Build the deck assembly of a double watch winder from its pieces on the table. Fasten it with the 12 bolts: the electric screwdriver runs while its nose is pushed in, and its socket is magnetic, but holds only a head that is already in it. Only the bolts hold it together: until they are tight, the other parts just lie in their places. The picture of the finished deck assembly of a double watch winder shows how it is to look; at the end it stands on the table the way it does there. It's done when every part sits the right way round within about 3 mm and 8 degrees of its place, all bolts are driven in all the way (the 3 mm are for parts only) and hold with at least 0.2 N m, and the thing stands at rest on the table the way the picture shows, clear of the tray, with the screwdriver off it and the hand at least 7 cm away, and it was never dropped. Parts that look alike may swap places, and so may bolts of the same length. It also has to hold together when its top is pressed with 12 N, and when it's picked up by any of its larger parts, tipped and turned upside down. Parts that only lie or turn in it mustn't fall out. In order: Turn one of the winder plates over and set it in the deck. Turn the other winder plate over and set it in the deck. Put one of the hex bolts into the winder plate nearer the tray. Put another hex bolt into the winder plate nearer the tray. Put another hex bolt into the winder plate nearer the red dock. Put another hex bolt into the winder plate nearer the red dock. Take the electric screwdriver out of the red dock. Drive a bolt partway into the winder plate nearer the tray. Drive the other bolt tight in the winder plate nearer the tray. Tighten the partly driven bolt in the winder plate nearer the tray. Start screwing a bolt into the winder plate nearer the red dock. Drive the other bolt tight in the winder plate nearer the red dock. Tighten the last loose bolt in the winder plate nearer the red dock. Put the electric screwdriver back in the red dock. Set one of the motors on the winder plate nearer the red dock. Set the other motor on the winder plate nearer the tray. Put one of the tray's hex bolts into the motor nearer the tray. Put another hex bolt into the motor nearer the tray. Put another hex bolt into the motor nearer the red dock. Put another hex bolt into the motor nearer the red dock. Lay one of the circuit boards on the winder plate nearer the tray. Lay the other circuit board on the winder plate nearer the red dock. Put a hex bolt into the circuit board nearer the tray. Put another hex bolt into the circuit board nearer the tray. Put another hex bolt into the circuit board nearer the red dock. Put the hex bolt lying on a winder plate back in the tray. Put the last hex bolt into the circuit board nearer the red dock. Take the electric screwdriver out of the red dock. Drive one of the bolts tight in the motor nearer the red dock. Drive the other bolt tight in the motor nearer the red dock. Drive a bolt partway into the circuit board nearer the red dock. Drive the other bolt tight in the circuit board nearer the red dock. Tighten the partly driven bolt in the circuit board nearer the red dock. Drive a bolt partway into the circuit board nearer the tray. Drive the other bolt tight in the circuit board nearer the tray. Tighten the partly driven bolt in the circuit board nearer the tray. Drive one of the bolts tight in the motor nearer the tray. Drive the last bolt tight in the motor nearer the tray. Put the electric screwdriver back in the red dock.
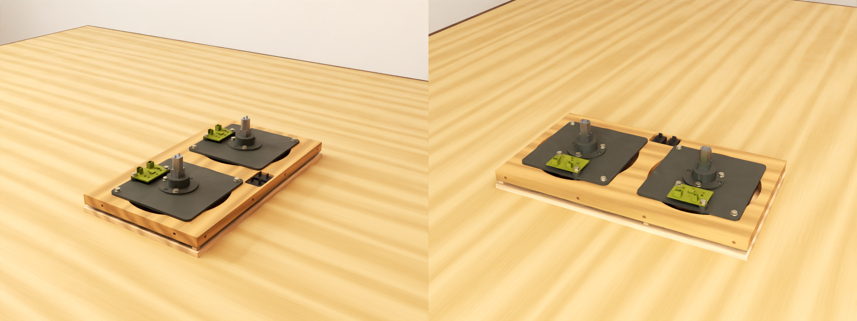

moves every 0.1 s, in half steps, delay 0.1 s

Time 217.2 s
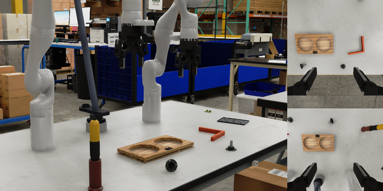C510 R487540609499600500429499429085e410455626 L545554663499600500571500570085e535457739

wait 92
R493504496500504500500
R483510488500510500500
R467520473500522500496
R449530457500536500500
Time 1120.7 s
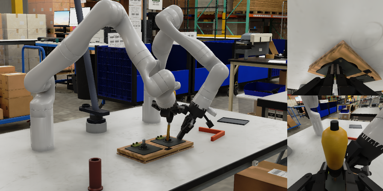C510 R526590647520550584596507473030e467491608 L537618654451587500499500400004e526494678

hold
R497506500
R492506500499500496500
R487508501497500491500
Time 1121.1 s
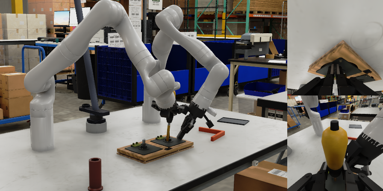C510 R525590647521550584596505473030e466491608 L537618654451587500499500400004e526494678

R487506501499500490500
R487506501497500491500
hold
hold
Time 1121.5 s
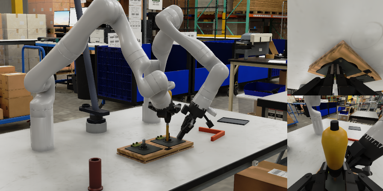C510 R523590648524550583596499472030e464488607 L537618654451587500499500400004e526494678

hold
R499508499500500500500
hold
hold
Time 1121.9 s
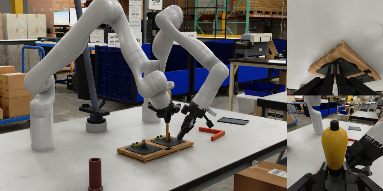C510 R523590648524549584596499473030e464489607 L537618654451587500499500400004e526494678

hold
hold
R499510499
R499512499
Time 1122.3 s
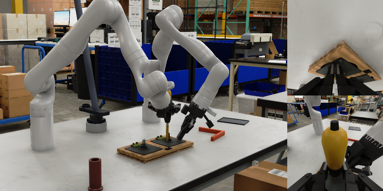C510 R523590648524549584596499473030e464489607 L537618654451587500499500400004e526494678

R499512499
R499512499
R497514500
hold
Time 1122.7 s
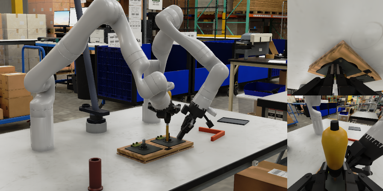C510 R523591648524549584596499473030e464489607 L537618654451587500499500400004e526494678

R497512500
R496512498
R497514497
hold
